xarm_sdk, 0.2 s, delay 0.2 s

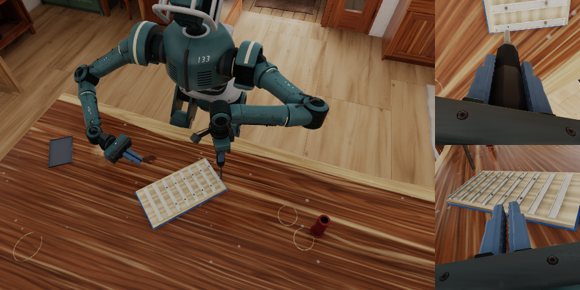R 433 -107 83, 17 97 -17, 99 -17 1, 5. L 381 208 192, 1 0 -100, -86 -50 -1, 28. Base. Camera 978 407 1072, -57 -20 -80, -32 95 -1
right.set_servo_cartesian([432.7, -107.3, 83.1, 176.1, -80.1, 84.3])
right.set_gripper_position(41)
left.set_servo_cartesian([380.8, 208.3, 191.9, -179.6, -0.2, -59.8])
left.set_gripper_position(220)
base.move(0.0, 0.0, 0.0)

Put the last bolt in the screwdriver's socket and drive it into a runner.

right.set_servo_cartesian([432.6, -107.4, 83.1, 175.7, -80.3, 84.7])
right.set_gripper_position(59)
left.set_servo_cartesian([382.6, 204.7, 186.3, -179.6, -0.3, -59.8])
left.set_gripper_position(0)
base.move(0.0, -0.1, 0.0)
